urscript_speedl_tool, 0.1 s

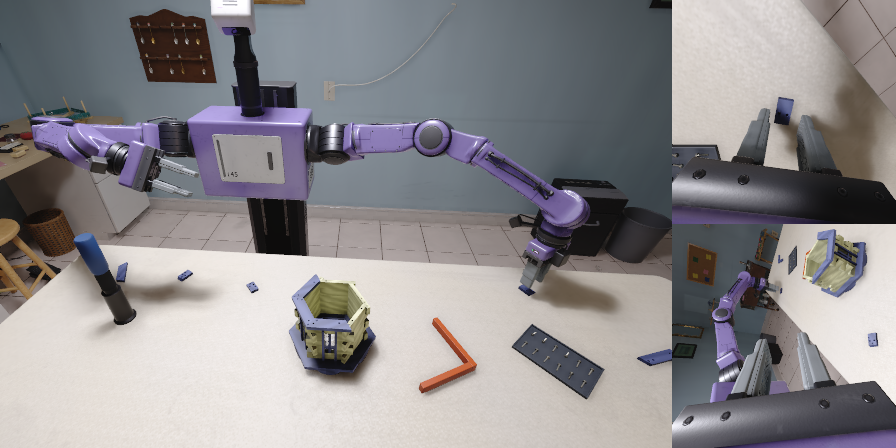R -314 312 618, 94 35 -7, -34 81 -48, 33. L 514 573 610, 0 100 0, 88 0 47, 33. Base. Camera 620, 1 56 83, 100 -1 0

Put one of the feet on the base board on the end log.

speedl(in_tool([0.000, 0.000, 0.000, 0.00, 0.00, 0.00]), a=5) # right
rq_move(165) # right
speedl(in_tool([0.000, 0.000, 0.040, 0.00, 0.00, 0.00]), a=5) # left
rq_move(164) # left
set_base([0.000, 0.000, 0.00])
